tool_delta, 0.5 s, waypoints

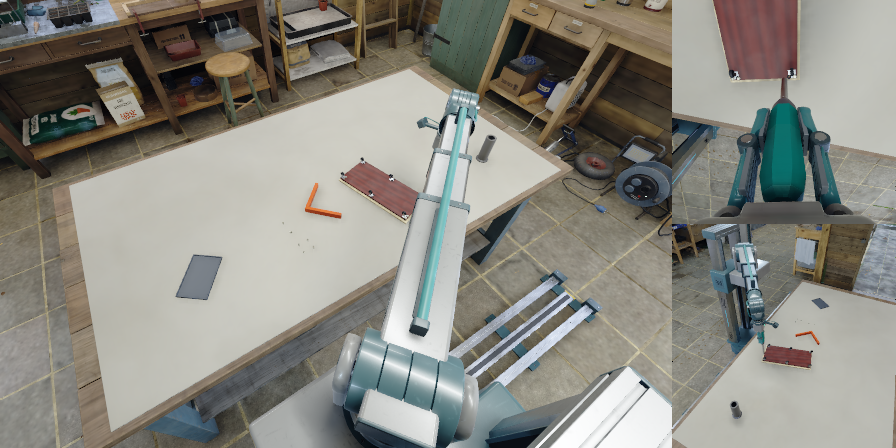R 320 720 778, -5 100 2, 68 2 74, 28. Base. Camera 902, 0 79 61, 100 0 0

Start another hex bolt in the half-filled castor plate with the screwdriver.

R499501502500500500472
